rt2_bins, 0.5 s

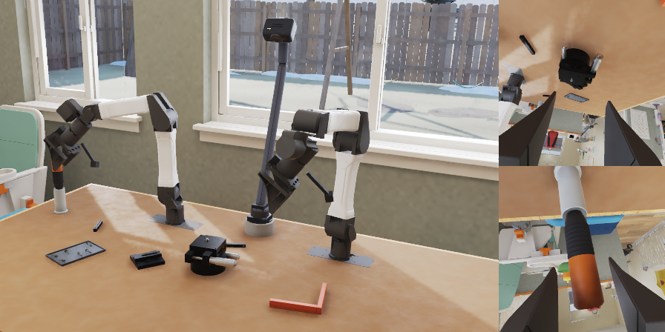R 169 -708 179, 18 -69 -70, 97 25 1, 66. L 302 177 225, 8 -60 -79, 99 13 0, 64. Camera 1555 667 728, -87 -40 -28, -42 91 2

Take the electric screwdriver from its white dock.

0 130 119 117 128 128 128 30 128 128 128 128 128 128 39
